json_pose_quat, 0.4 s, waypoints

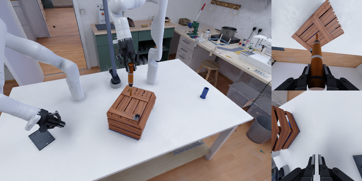R 398 -426 121, 1 61 -79, 14 -78 -60, 8. L 382 9 405, 48 6 -88, -14 99 -1, 31. Camera 1016 -216 807, -71 29 -64, 36 93 3
{"right": {"position": [0.398, -0.426, 0.121], "rotation": [0.322, -0.944, -0.066, -0.026], "gripper": 0.008}, "left": {"position": [0.382, 0.009, 0.405], "rotation": [0.249, -0.067, 0.966, 0.014], "gripper": 0.031}}

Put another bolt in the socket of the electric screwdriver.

{"right": {"position": [0.390, -0.477, 0.101], "rotation": [0.204, -0.968, 0.142, 0.026], "gripper": 0.009}, "left": {"position": [0.367, 0.084, 0.407], "rotation": [0.247, -0.068, 0.966, 0.016], "gripper": 0.001}}
